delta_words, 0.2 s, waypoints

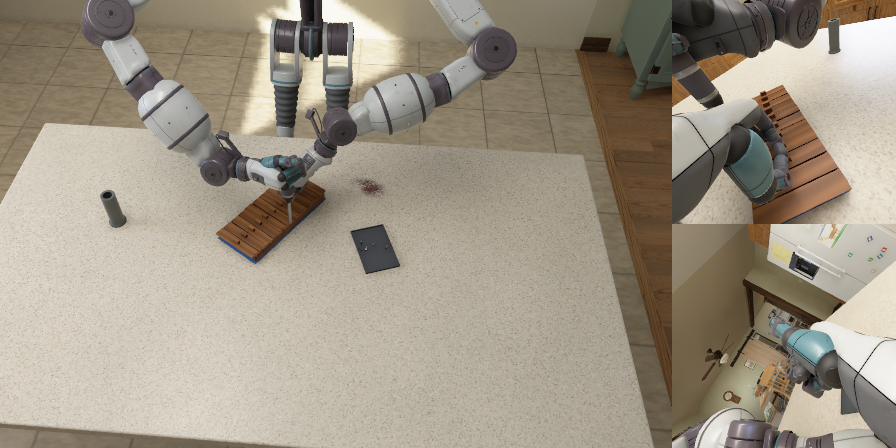R -51 1129 1137, 91 -14 39, 39 -2 -92, 0, tips 86 116 98, 32 46 82, 7 43 72. L -111 1337 1208, -17 98 14, 65 1 76, 0, tips 24 -49 132, 28 -65 135, 8 -54 87. Base. Camera 1376, 1 77 63, 100 -1 0

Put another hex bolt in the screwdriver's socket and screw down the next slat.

R near 1 tipaway 1 tipright 1t497502500i500502496m500504497 L down 4 tipaway 0t499499501i501502499m500500500
